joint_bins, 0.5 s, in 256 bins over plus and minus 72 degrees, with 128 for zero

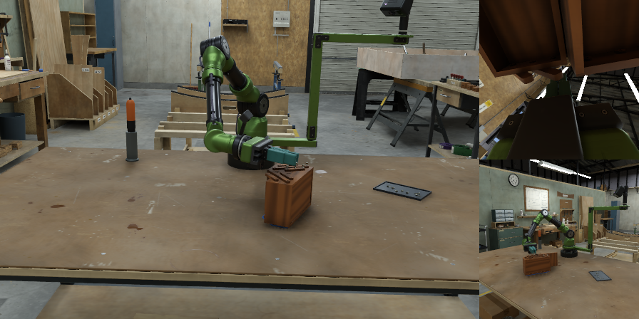R joints 32 47 24 100 61 78 14, 515 94 161, 40 91 -9, -91 40 0, 6. Camera 1688 -30 473, -97 -1 -26, -1 100 3

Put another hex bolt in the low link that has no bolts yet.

127 131 127 122 126 129 131 0
